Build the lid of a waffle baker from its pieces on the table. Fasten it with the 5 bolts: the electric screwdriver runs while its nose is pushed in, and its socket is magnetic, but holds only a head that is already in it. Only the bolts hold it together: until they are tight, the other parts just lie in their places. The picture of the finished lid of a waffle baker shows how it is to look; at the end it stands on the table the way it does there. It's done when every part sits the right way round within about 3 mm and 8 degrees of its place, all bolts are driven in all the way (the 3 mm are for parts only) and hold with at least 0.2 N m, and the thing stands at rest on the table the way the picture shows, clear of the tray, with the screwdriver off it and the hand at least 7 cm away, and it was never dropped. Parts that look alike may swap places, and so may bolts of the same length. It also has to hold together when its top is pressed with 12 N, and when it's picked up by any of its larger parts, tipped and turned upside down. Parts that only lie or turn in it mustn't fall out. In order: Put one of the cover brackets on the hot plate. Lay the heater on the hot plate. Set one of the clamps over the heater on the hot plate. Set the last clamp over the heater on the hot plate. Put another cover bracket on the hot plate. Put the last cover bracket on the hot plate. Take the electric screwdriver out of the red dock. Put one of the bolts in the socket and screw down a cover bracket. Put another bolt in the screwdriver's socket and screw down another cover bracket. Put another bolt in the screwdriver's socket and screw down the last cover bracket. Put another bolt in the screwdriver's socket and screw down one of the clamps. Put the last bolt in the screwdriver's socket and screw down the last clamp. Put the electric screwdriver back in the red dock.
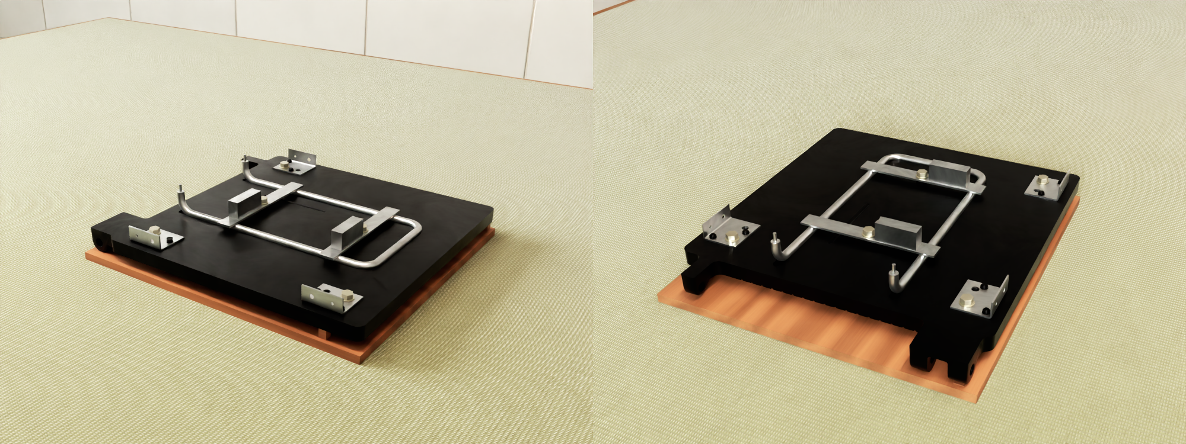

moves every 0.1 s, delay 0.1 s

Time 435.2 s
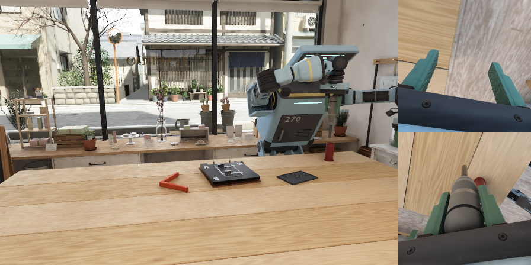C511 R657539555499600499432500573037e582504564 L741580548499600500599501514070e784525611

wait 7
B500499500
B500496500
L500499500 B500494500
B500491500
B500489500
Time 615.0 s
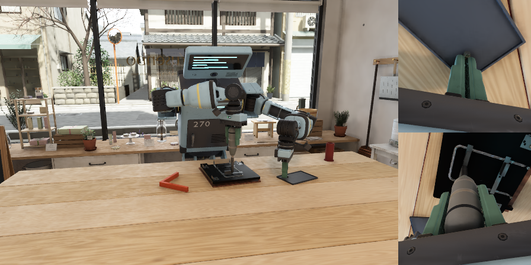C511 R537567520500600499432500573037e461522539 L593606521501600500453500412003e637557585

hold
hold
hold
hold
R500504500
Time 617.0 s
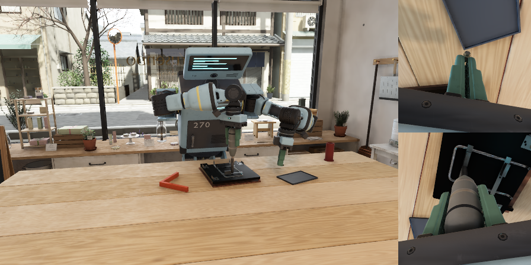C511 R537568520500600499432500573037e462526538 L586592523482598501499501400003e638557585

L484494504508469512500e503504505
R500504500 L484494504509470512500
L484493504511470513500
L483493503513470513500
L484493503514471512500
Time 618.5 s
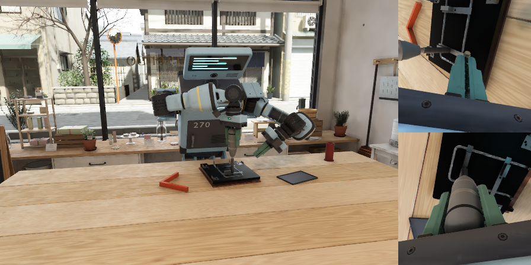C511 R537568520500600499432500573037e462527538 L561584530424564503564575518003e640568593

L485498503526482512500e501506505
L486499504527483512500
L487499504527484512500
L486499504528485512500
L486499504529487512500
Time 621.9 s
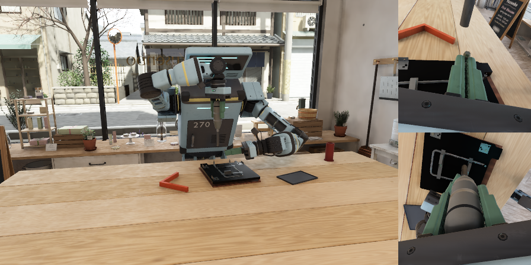C511 R521540534500600499432500573037e447506543 L527582536401516503503500600003e631581594

L479501500
R500498500 L489501501
hold
hold
hold
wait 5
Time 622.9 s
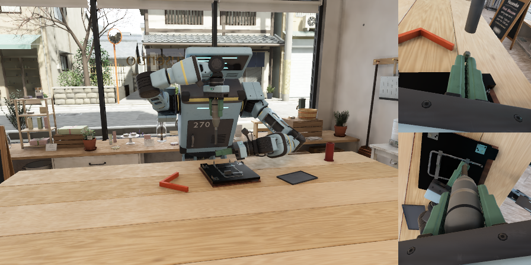C511 R520539535500600500432500573037e445505543 L519582536401516503503500600003e626583590

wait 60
R500501501
R501509502
R501516503
R501515503
R501510502
R501506501 L500499500
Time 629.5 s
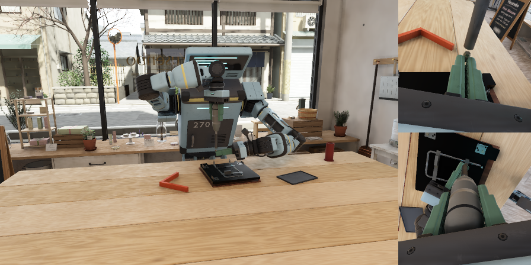C511 R520544536499600499432500573037e445508542 L519582536401516503503500600003e626583590

R500504500
R500504500
R500506500
R500507500
R500507500
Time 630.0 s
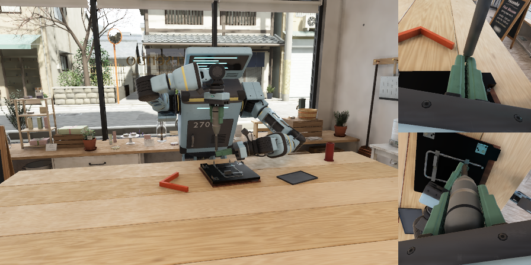C511 R521547536499600499432500573037e445510542 L519583536402517503503500600003e626582589

L500496500500499504500
L499496500500499507500
L499496500500500508500
L499497499500500508500
L499497499500500508500
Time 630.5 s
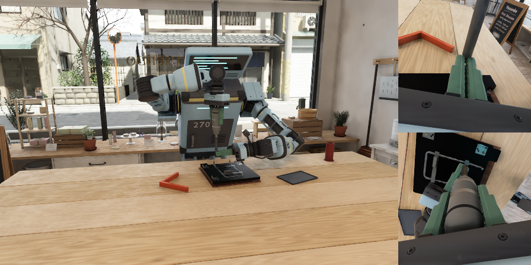C511 R521548536499600499432500573037e445510542 L519582536400509503503500600002e624587592

L499498500500500507500
L499498500500499505500
hold
R500500501
R500498501
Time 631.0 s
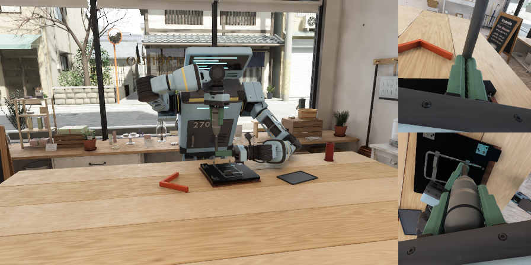C511 R521548536499600499432500573037e444510542 L519582536400501502502500600003e622590594

R499498501
R499499501
hold
R500500500
hold
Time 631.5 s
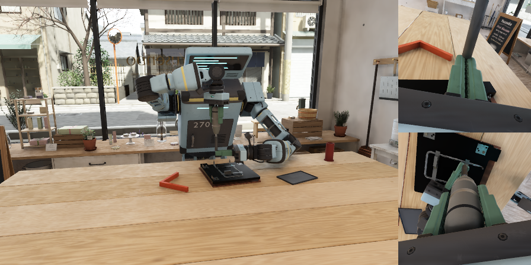C511 R520547536500600499432501573037e444510542 L518582536400501502502500600003e622590594

hold
hold
hold
hold
hold
hold
hold
R500499501
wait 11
L500500500500500500514
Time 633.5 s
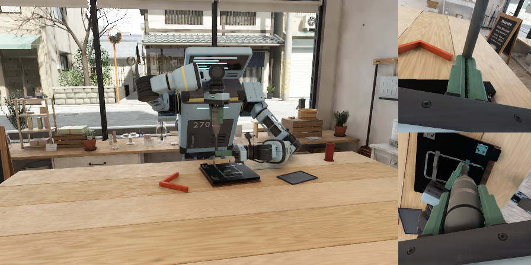C511 R520547536500600499432501573037e444510542 L519582536400501502502500600003e622590594

L500500500500500500512
hold
hold
L504501501
L512501501
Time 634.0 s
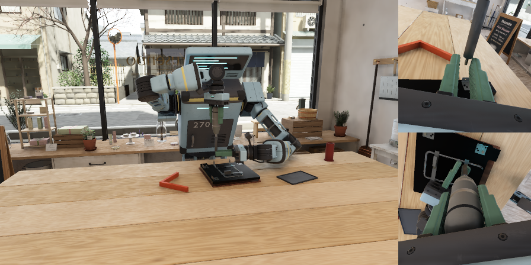C511 R520547536499600500432500573037e444510542 L519582536400501502502500600015e622590594

R504502501 L523501501500500497500
R510507504 L534502502500500494500
R517513508 L541502505500500487500
R524517513e521503498 L542502509500501477500e540459504
R523519513 L542501512500501471500
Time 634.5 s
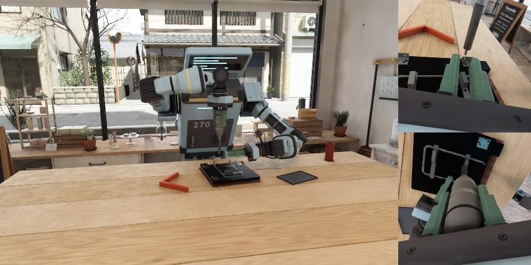C511 R527553539499600500432500573037e451511541 L537583538402521503503500600015e636579598

R514517507 L542500513500500469500
R505512502 L541500514500500469500
L542500513499500469500
R500500500 L543499513499501469500
L544497513500501468500
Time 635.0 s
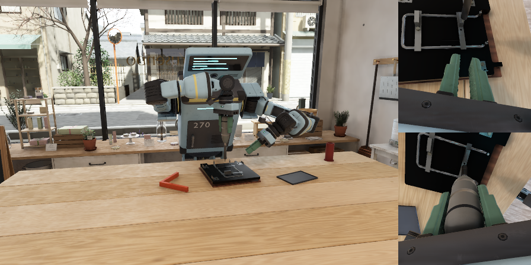C511 R531558541500600500432500573037e454514540 L558583544426567501502501600015e648560600

L545497513500500468500
L545497513500500469500
L545496513500501470500e504477499
L544494513500501470500
L537493511500500474500
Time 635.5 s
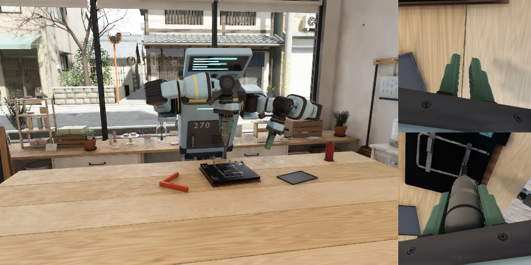C511 R531559541499600500432500573037e454514540 L583581551475597499502501600015e652545601

L527495508500500481500
L516498505501501488500
hold
hold
hold
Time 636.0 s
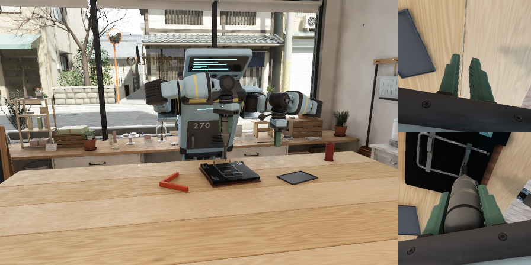C511 R531558541500600500432500573037e454514540 L593579553499600499502501600015e652541600

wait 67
R500500500
R500505500
R500510500
R500511500
R499509500
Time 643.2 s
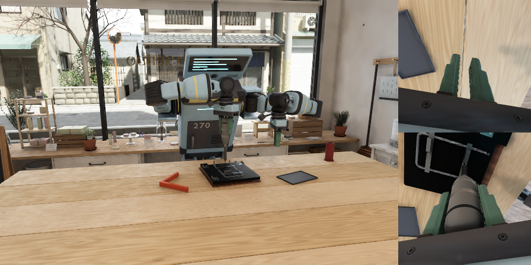C511 R531561541500600499432500573037e454515540 L593579553499600499502501600015e652541600

R499506500
R500504500e499499500
R501503500
R500503500
hold
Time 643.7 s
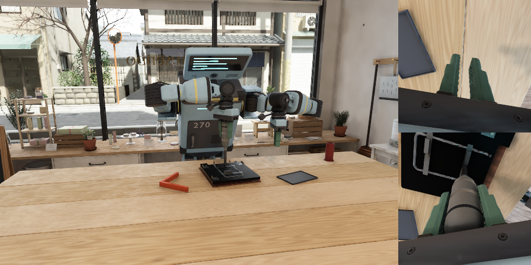C511 R531565541500600499432500573037e453517539 L593579553499600499502501600015e652540600

R500502500
R500502500
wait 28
R500500500
R499500501
hold
R499500501
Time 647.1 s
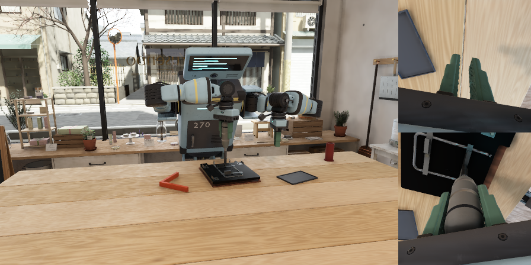C511 R531565541500600499432501573037e453517539 L593579553499600499502501600015e652541600

hold
hold
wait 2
R501499500
R501500499
hold
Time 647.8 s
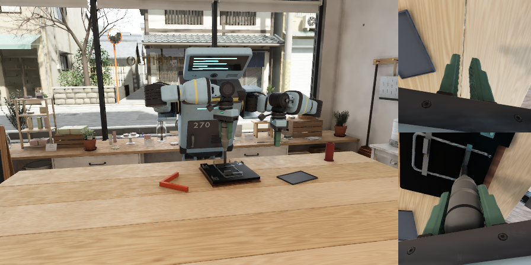C511 R531565541499600500432500573037e454517539 L593579553499600499502501600015e652541600

hold
hold
hold
Re502518497
hold
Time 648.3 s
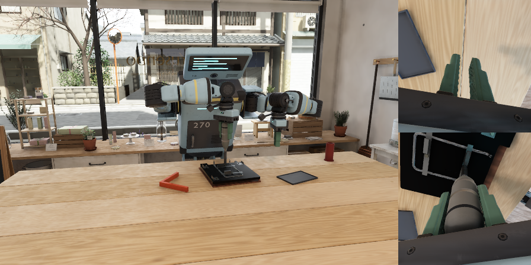C511 R531565541500600499432500573037e454517539 L593579553499600499502501600015e652541600

hold
R500498500
L500501501
hold
R500500500
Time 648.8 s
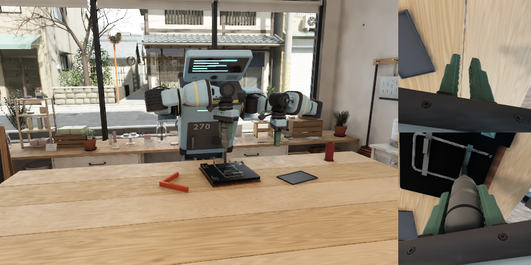C511 R531566541500600499432500573037e454522538 L593579554499600499502501600015e652542600

hold
R500500500
hold
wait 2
Re502510498
hold
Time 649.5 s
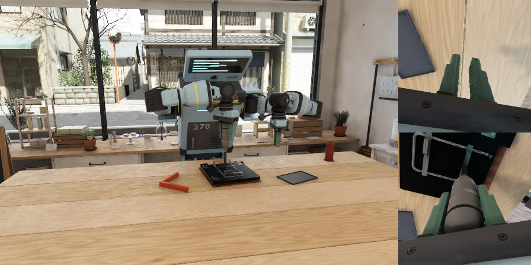C511 R531566541500600500432500573037e454522538 L593579554499600499502501600015e652542600

R500500501
R500500501
hold
R500500500
hold
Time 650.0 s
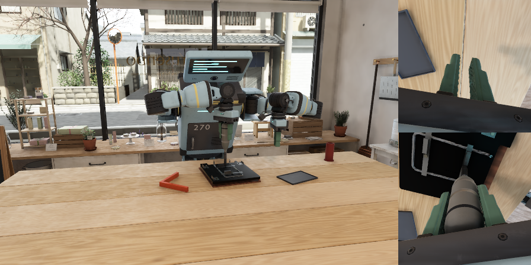C511 R531566541500600499432500573037e454525538 L593579554499600499502501600015e652543599

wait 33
R500500500
R500502500
R500503500
hold
R500503500
hold
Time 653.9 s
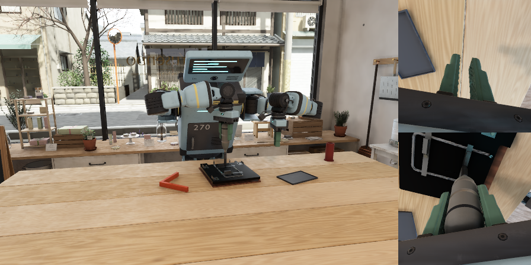C511 R531567541500600499432500573037e454525538 L593579554499600499502501600015e652543599

R500503500
R500504500
hold
hold
hold
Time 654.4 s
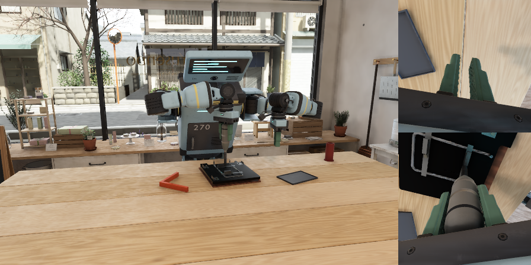C511 R531567541500600499432500573037e454525538 L593579554499600499502501600015e652543599

hold
R500504500
hold
hold
hold
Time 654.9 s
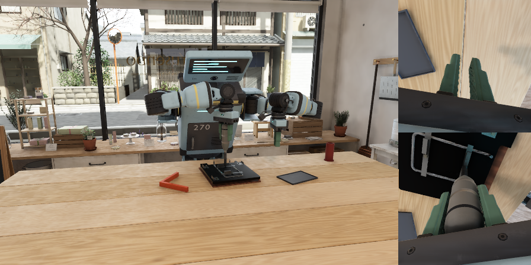C511 R531567541500600499432500573037e454526538 L593579554499600499502501600015e652543599

hold
R500504500
hold
hold
hold
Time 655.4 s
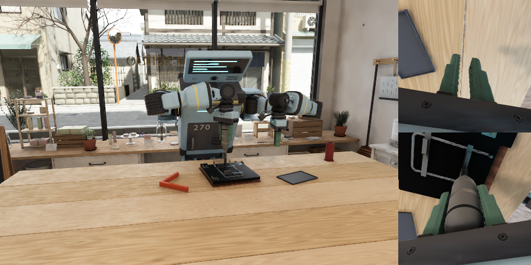C511 R531567541500600499432500573037e454526538 L593579554499600499502501600015e652543599

hold
hold
Re504523498
hold
hold
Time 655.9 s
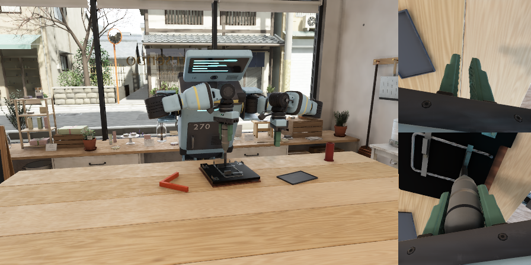C511 R531567541499600499432500573037e455529537 L593579554499600499502501600015e652542600

R500504500
hold
R500504500
hold
hold
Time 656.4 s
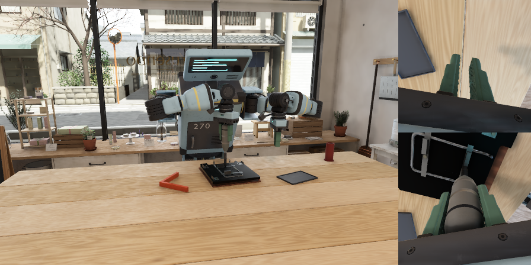C511 R531568541500600499432500573037e455531537 L593579554499600499502501600015e652542600

hold
hold
hold
R500504500
hold
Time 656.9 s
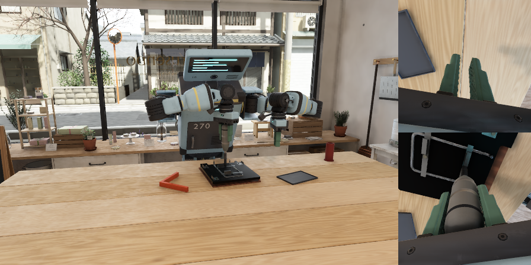C511 R531568541500600499432500573037e455531537 L593579554499600499502501600015e652542600

hold
hold
hold
hold
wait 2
Re502512499
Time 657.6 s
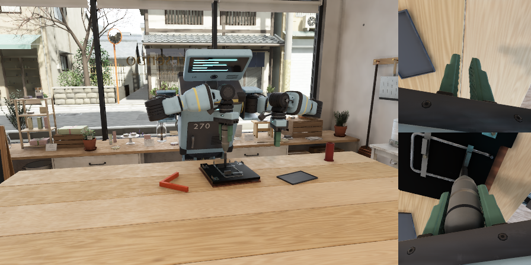C511 R531568541500600499432500573037e455531537 L593579554499600499502501600015e652542600

hold
hold
hold
hold
hold
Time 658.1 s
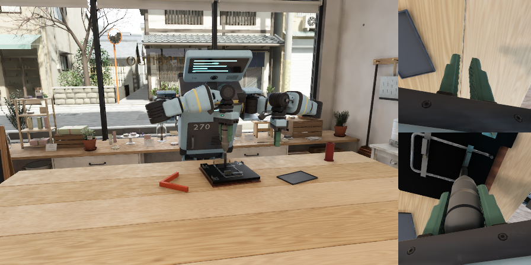C511 R531568541500600499432500573037e456534537 L593579554499600499502501600015e652542600

hold
hold
hold
hold
hold
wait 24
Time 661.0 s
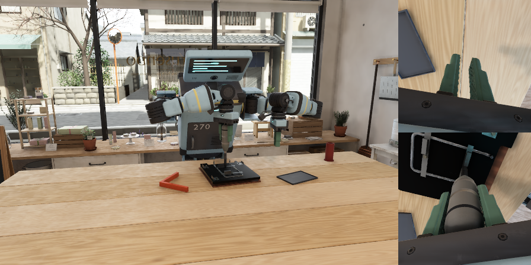C511 R531568541500600499432500573037e456534537 L593579554499600499502501600015e652542600

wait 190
R500502500
R500499500e499495500
R500495500e498489501
R500492500e498487501
R500487501e498482502
R500478501e498472504 Le500501500
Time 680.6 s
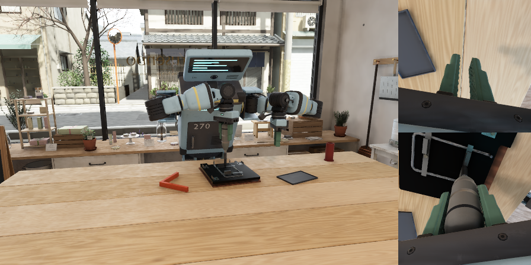C511 R531566541500600500432500573037e456530537 L593579553499600499502501600015e652542600

R501468505e498459507
R502468518e501463508
R504466529
R505470535
R505474534501500500500
